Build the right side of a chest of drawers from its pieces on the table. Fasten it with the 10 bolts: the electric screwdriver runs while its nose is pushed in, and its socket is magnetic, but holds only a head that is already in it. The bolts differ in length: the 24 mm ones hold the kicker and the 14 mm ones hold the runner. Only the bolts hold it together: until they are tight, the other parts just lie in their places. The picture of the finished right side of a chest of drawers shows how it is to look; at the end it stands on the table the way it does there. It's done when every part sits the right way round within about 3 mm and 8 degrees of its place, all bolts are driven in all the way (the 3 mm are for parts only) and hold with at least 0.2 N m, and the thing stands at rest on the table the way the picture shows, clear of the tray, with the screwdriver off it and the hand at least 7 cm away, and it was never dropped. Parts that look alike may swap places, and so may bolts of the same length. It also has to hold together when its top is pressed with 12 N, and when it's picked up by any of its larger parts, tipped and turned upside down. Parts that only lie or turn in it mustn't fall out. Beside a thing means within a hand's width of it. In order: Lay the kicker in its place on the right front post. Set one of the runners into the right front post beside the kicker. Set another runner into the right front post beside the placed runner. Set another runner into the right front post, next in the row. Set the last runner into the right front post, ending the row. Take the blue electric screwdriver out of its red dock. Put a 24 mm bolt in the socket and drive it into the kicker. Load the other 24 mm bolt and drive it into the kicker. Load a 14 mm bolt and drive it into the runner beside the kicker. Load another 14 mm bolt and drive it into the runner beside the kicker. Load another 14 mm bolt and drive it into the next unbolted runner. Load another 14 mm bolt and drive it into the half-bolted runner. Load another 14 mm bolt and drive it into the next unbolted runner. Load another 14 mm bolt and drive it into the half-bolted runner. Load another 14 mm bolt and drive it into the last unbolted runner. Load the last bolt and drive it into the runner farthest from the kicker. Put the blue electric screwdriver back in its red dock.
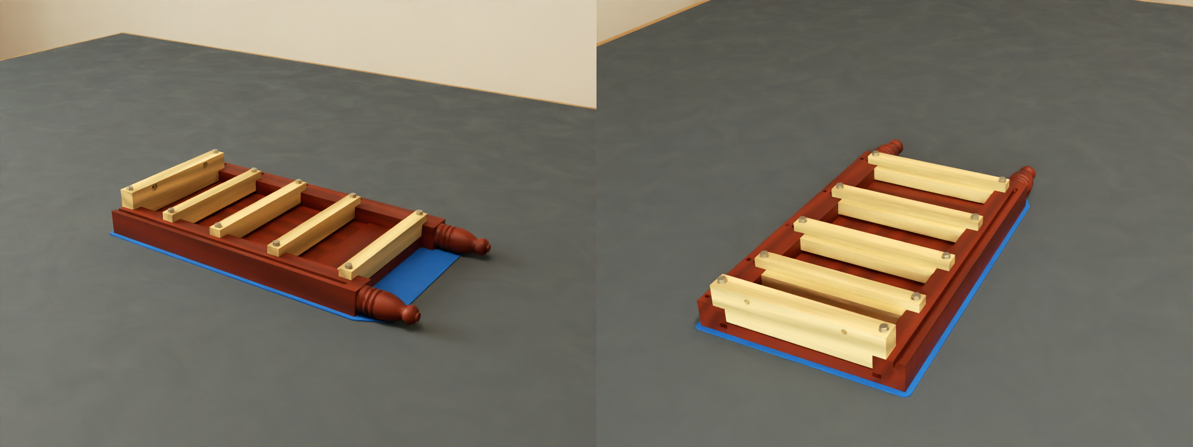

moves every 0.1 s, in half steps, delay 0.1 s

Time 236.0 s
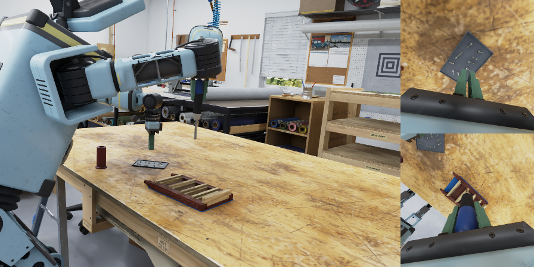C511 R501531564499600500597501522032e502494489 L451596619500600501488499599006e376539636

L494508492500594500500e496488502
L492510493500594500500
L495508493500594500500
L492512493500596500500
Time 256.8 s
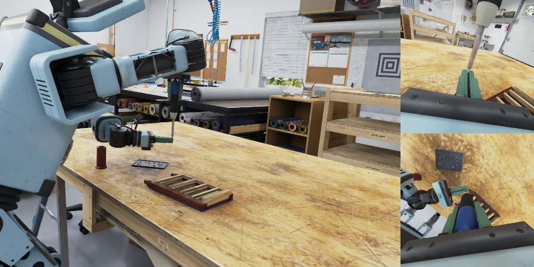C511 R477535588499600500597501522032e492492513 L478576589597505522522498403002e372555630

L500494500501500496505
R498508499 L500494500
hold
L500496500500500500500
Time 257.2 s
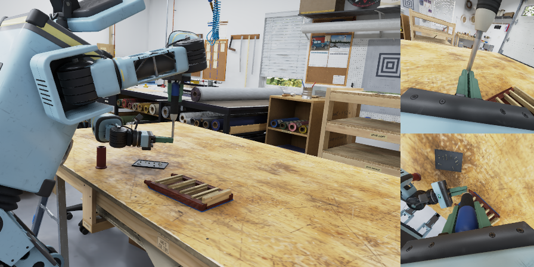C511 R477536588500600501598500522032e493493513 L478576589597504522522498402002e372555630

R498500499
R500496500
hold
R498500499
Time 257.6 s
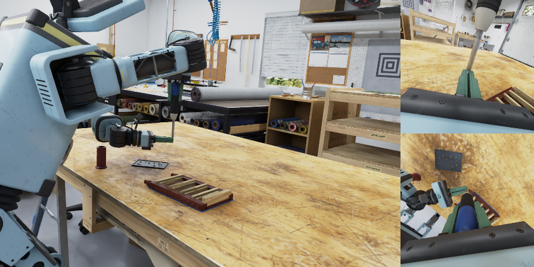C511 R477536588500600500598500522032e492492513 L478576589597505522522498402002e372555630

hold
hold
hold
hold
L500500500500500500514
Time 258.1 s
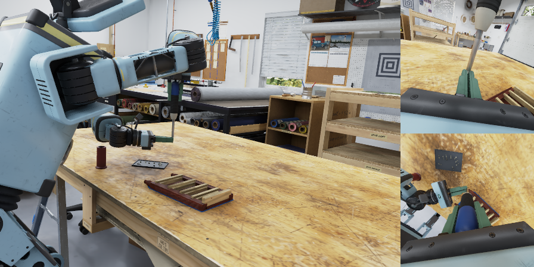C511 R477536588500600501597500522032e492492513 L478576589597504522522498402002e372555630

L500500500500500500512
hold
hold
hold
hold
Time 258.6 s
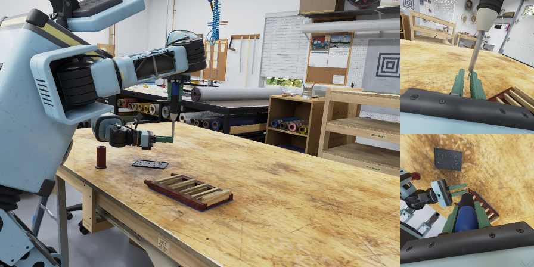C511 R477536587500600499597500522032e492492513 L478576589597505522522498402014e372555630

hold
hold
R501498498
hold
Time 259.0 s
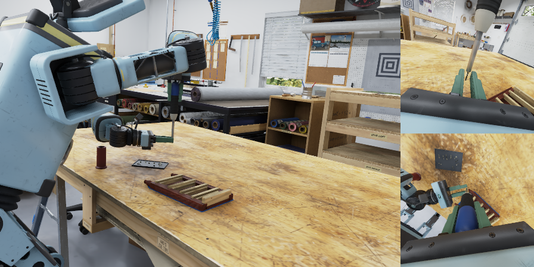C511 R477536588500600500597500522032e492492513 L478576589597504522522498402014e372555630

R500496500
R500492500
R500488500
R500486500
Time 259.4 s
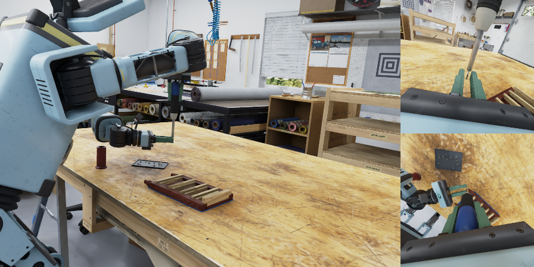C511 R477535588500600500597500522032e492492513 L478576589597504522522498402014e372555630

R500482500
R500478500
R500474500
R500474500
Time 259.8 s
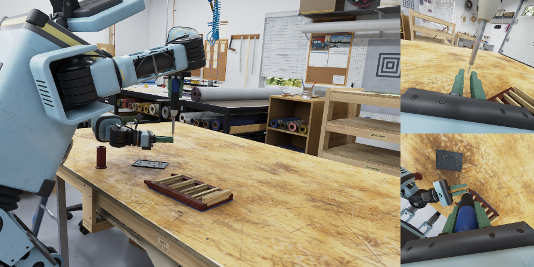C511 R477531588500600500597500522032e491490513 L478576589597504522522498402014e372555630

R498478499
R500484500
R500488500
hold
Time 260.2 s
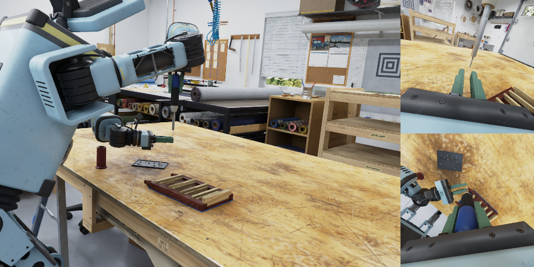C511 R477527588500600500597500522032e491488513 L478576589597504522522498402014e372555630

hold
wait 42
R501498498 L496500499
R505500494 L487500497
R512504486 L476500494499500502500
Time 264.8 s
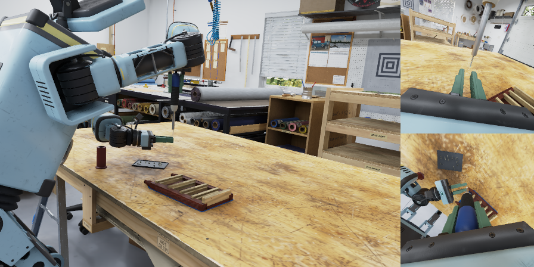C511 R478527587500600500597500522032e491489513 L477576588597504522522498402014e371555631

R520508477 L466502497498500509500
R529512470 L465508504496500520500
R536516462 L475514510494500534500
R538518456 L485518517489500546500
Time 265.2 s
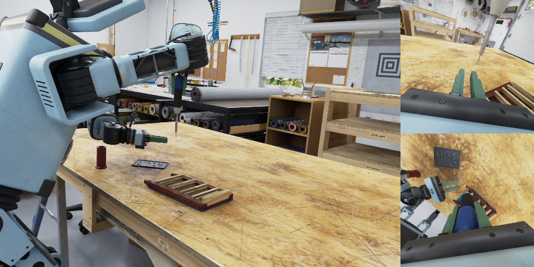C511 R483530582500600500597500522032e496491506 L470577589596516522522498403014e367551634

R541520453 L488520519488500550500
R541520453 L486522519488500553500e520426520
R540520455 L484522518486500555500
R540518455 L484520518486500555500
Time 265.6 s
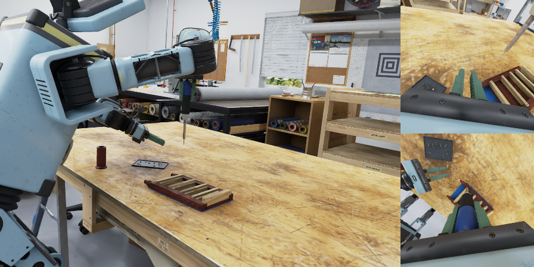C511 R492535572500600500597500522032e501494495 L467582593583553519523499403014e371536639

R541518453 L484520518486500555500
R544518453 L481518518488500556500
R542518452 L480516517488498556500
R539518452 L478516516486498555500
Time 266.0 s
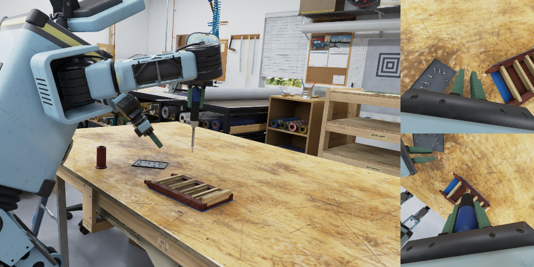C511 R501539561500600500597500522032e504498484 L464586597554583513523500403014e377523638

R541520451 L477516517486500555500
R542522452 L480514517486498552494
R541520453 L481512515486490546500
R541518453 L482510514487476539500
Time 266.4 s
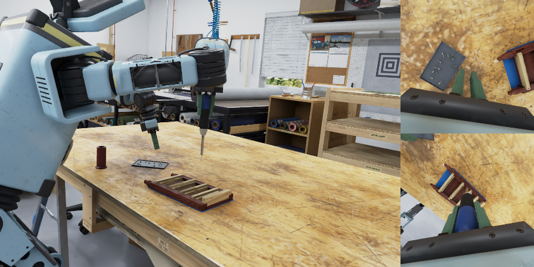C511 R510544550500600500597500522032e506502473 L459589601517598505525501403006e384520634

R541518453 L485508514490450526500
R541518453 L491506513495428512500
R541518453e499506459 L492506512497414503500e497502503
R541518453 L494506513499406502500
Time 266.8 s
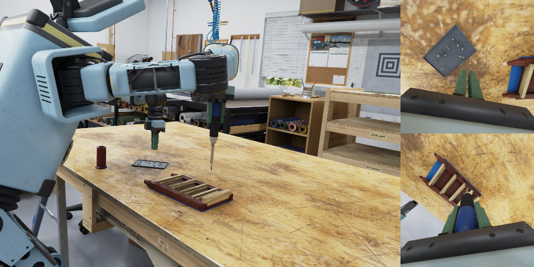C511 R519549540500600500597500522032e506505463 L457591604500600501563501422006e386521633

R538518456 L494504513500406500500
R537518458 L497504513500406500500
R533518460 L497506513500404500500e495502503
R528518466 L494506513502406501500
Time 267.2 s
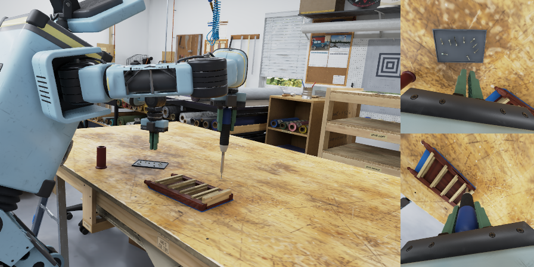C511 R528554530500600500597500522032e505508456 L456592607500600500599500484006e385523634

R524514473 L494504513500406500500
R517510480 L495506512500406500500e492504503
R511506488 L495506512500404500500
R507504492 L495506512500404500500
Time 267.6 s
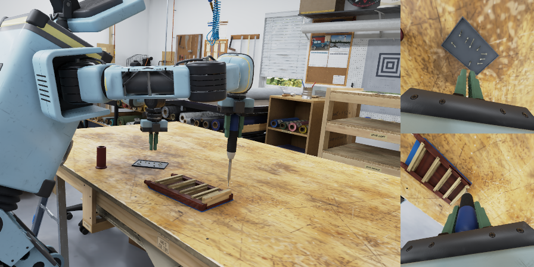C511 R532557524500600500597500522032e505509452 L455593610500600501584500554006e383523635

L494508513500406500500e493504505
L497504513500406500500
L497504513500406500500
L495506512500404500500e495504503
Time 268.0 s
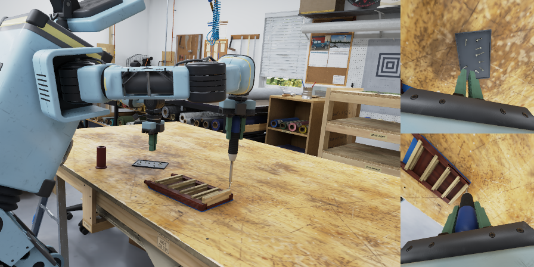C511 R533558524500600500597500522032e505509452 L454595613500600501528500596006e381525636

L495506512500404500500
L495504512500406500500
L495506512500406500500
L495506512500404500500e493502502
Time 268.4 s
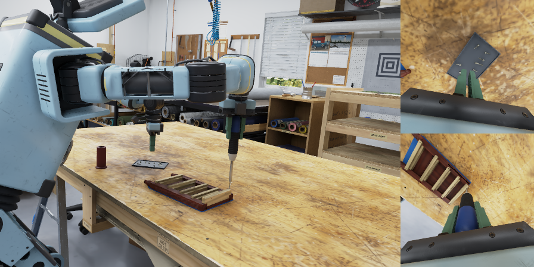C511 R533558524500600500597500522032e505509452 L453596615500600501457499590006e380527636

L495506512500404500500
L495504512500404500500
L494506510500404500500e493506505
L497506513500410500500
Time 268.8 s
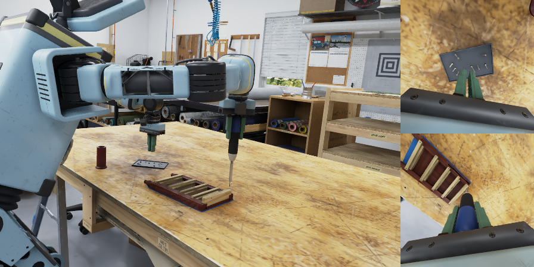C511 R533558524500600500597500522032e505509452 L452597618499600501407499538006e378527637

L494512516500422500500
L491520522500440500500
L489532530500468500500
L488538535501488498500
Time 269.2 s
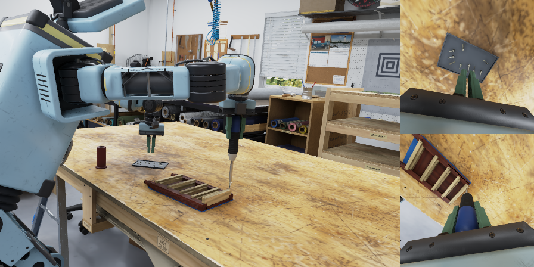C511 R533557524500600500597500522032e505509452 L450601622499600500401499486006e376531638

L490530526
L492520515500500500500e494502500
hold
hold
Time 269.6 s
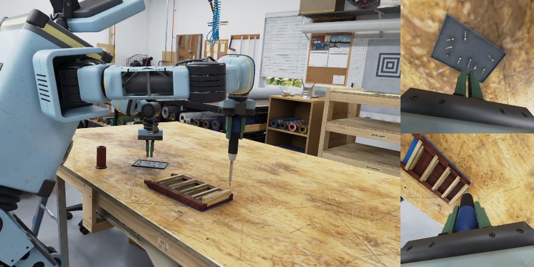C511 R533557524500600500597500522032e505509452 L449607627500600501401500483006e375532638

hold
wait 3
L499500502
hold
hold
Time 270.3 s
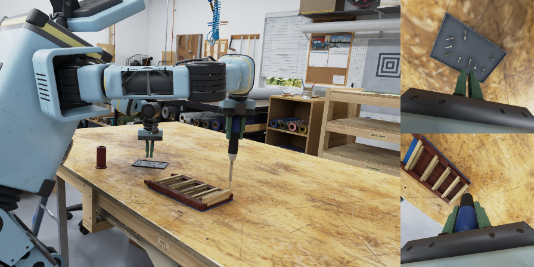C511 R533558524500600500597500522032e505509452 L448607627500600501401500483006e375532638

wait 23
L501502498
L501504496
L501506493
L501508493
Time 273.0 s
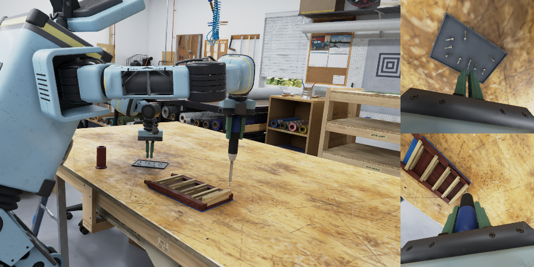C511 R533558524500600500597500522032e505509452 L449607626500600501401500483006e375533638

L501508493500502500500
L501508493
L502508491
L502508491500502500500
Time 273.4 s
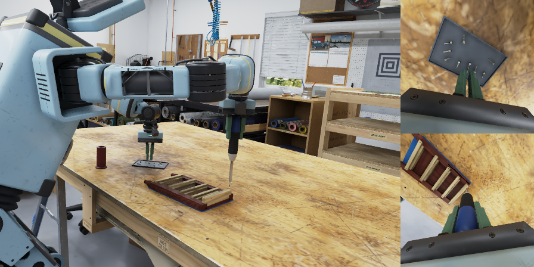C511 R533558524500600500597500522032e505509452 L449609625500600501401500484006e376534637

L501508493
L501508496
L501508498
L500508500
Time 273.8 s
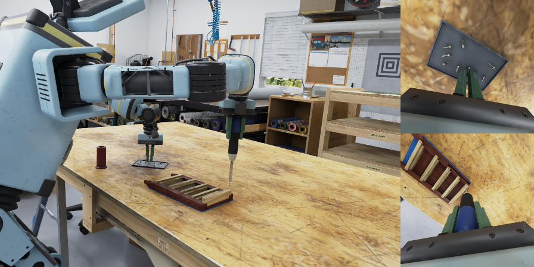C511 R533558524500600500597500522032e505509452 L449611624500600501401500485006e376535636

L499510502
L499510502
L500508500
L500500500
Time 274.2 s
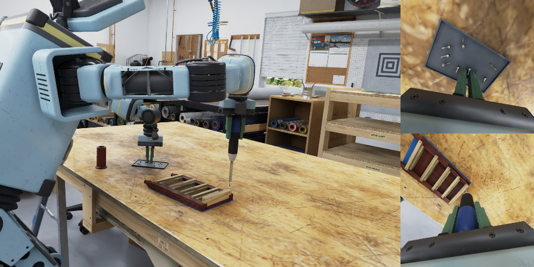C511 R533557524500600500597500522032e505509452 L449612624500600501401500485006e377536636

hold
hold
hold
hold
hold
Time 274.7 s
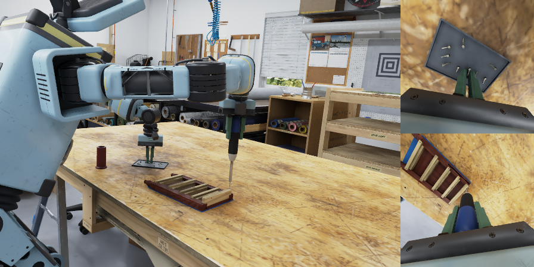C511 R533558524500600500597500522032e505509452 L449612624500600501401500485006e377536636

hold
hold
L498500499500500500497
hold
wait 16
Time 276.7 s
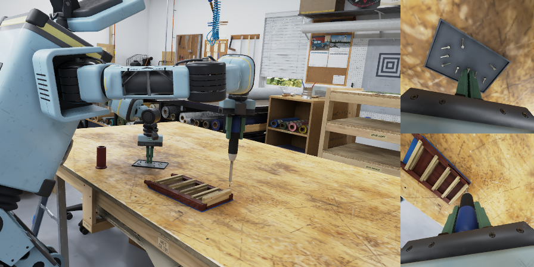C511 R533558524500600500597500522032e505509452 L449612624500600501401500485002e376536636

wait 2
R499498502
R498504506
R496508510
R498508509
R500508503
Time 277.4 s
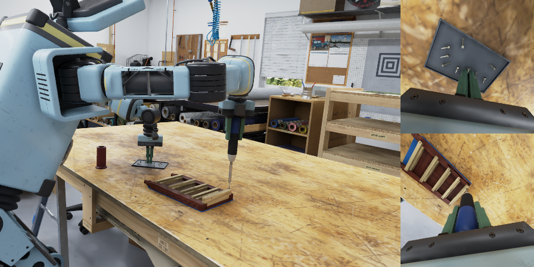C511 R533559525500600500597500522032e505509453 L449612624499600501401500485002e376536636

R500510500
R498510499
R498508499
R500508500
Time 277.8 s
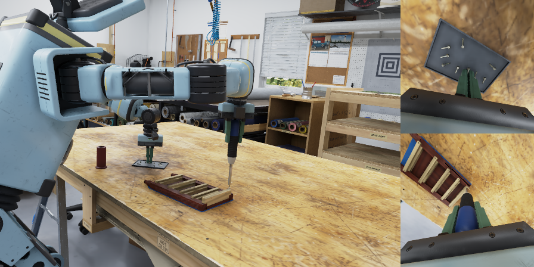C511 R533562525500600500597500522032e505510453 L449612624499600501401500485002e376536636

R500508500
R500508500
R500508500
R500508500
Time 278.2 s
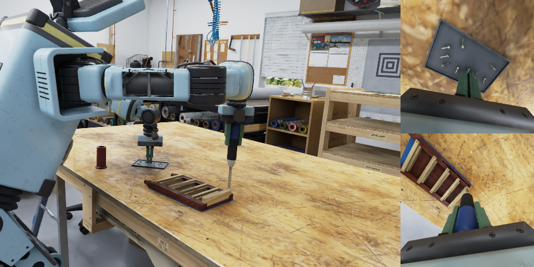C511 R533564525500600500597500522032e505511453 L449612624499600501401500485002e376536636

R500510500
R500510500
R500508500
R499508502
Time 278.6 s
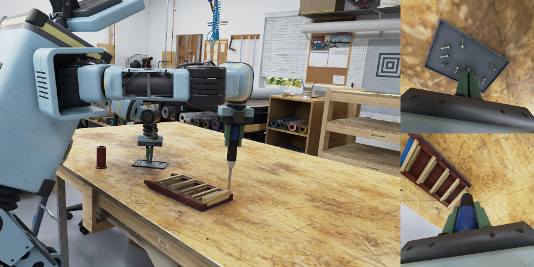C511 R533564525500600500598500522032e505511453 L449612624500600501401500485002e376536636

R498508499
R498508499
R501510498
hold
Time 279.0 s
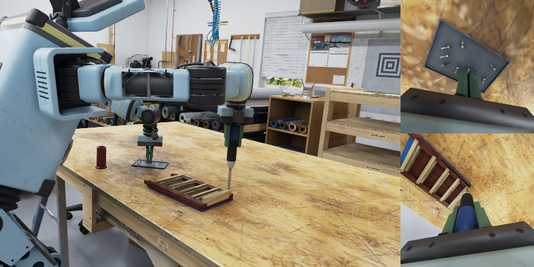C511 R532565525500600500597500522032e505512453 L449612624500600501401500485002e376536636

R503508497
hold
R503508500
R502510501
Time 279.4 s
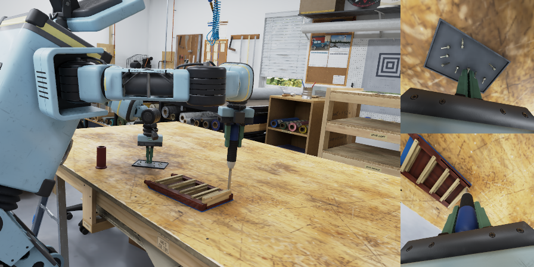C511 R533565525500600501597500522032e505512453 L449612624500600501401500485002e376536636

R499510502
R499508502
R499508502
hold
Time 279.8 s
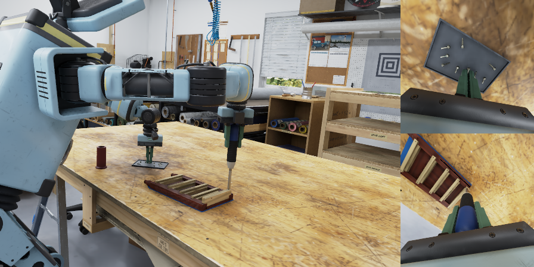C511 R532565526500600500597500522032e505512454 L449612624500600501401500485002e376536636

R500508500
R501510498
hold
hold
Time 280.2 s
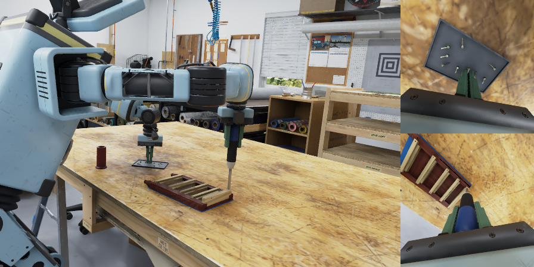C511 R532565526500600500597500522032e505512453 L449612624500600501401500485002e376536636

hold
hold
hold
hold
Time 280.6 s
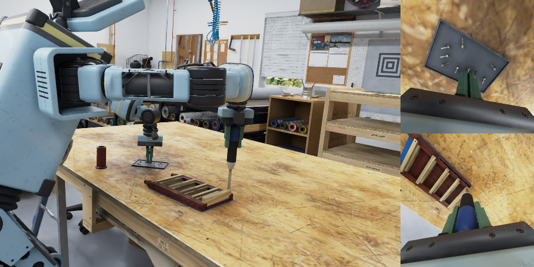C511 R533565526500600500597500522032e505512453 L449612624500600501401500485002e376536636

hold
R500510500
hold
hold
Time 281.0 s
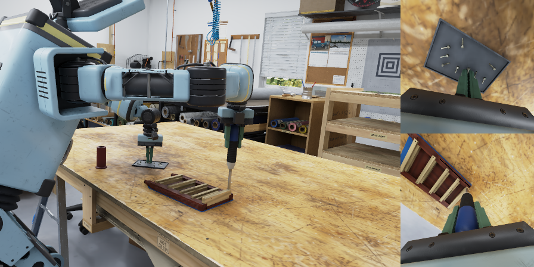C511 R532566526500600500597500522032e505512453 L449612624500600501401500485002e376536636

hold
hold
hold
hold
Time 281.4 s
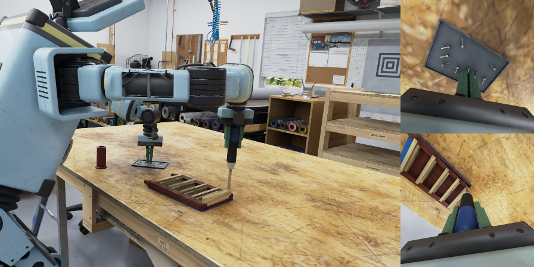C511 R532566526500600500597500522032e505512453 L449612624500600501401500485002e376536636

Re498618511
hold
hold
R504506493 L502500501
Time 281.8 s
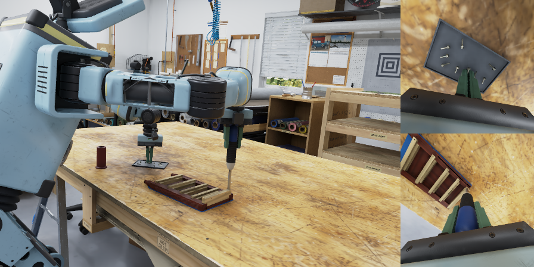C511 R532566526501600499597500523032e505525455 L449612624500600501401500485002e376536637

hold
hold
hold
hold
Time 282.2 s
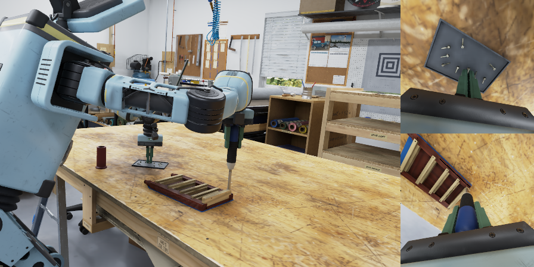C511 R532566526500600501597500522032e505526455 L449612624500600501401500485002e376536636

hold
hold
hold
hold
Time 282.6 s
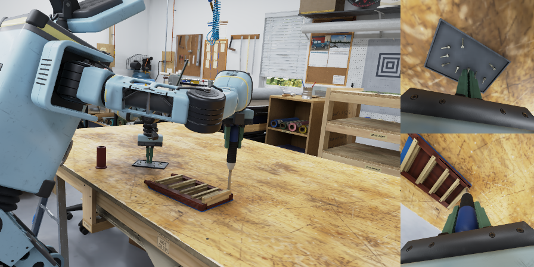C511 R532566526500600500597500523032e505527455 L449612624500600501401500485002e376536636

hold
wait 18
L500498500
R501504498 L500490500
R501500498 L501482498501504498500
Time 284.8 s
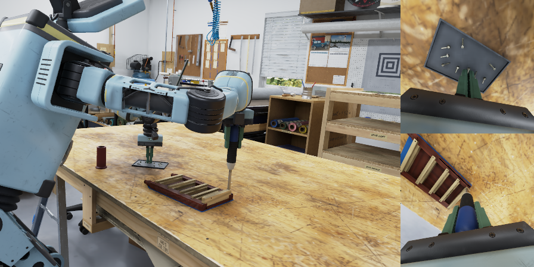C511 R532566526500600501597500522032e505526455 L449612624500600501401500485002e376536637

R501498498 L504474495501516496500
R501494498 L508472491504532490500
R500486497 L510476485506552484500e484482510
R498476499 L513484482512568481500
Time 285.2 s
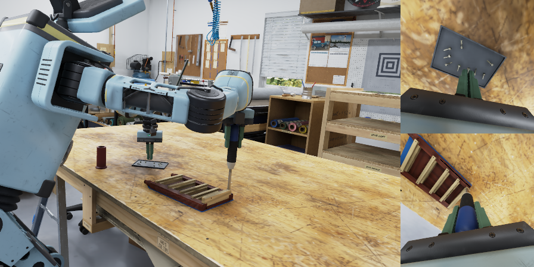C511 R533565526499600501597501522032e505526455 L450607622506600502400505503002e374532639

R500466500 L513486479517576478500
R496470505 L511490478518578479500
R492470509 L514486481524578479500e484484510
R485472517e504482514 L516486479528576480500
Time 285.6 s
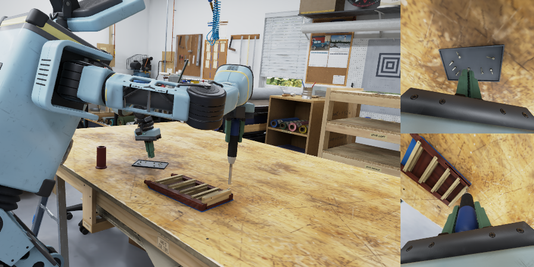C511 R532559526500600500597500522032e506523456 L453603618524597506421516559002e370530641

R478472526 L514486478531574482500
R470474535e506480524 L514486478534574482500
R463476542e505472528 L514486478539572483500e496484505
R462476546e505472534 L514484481541570483500
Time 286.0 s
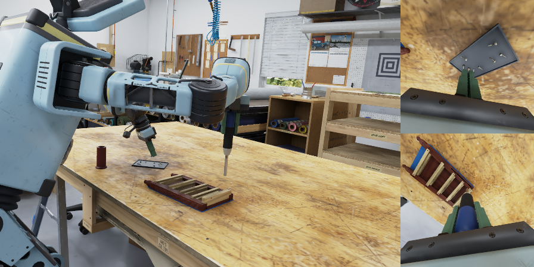C511 R527554532500600500597500522032e507519462 L457601613543590511468504595002e368527642

R459476549e502468537 L516480479546568484500
R456482547 L513486479549564487500
R456476550e500474540 L516480479553564485500
R455484548e500472540 L510488477554562487500
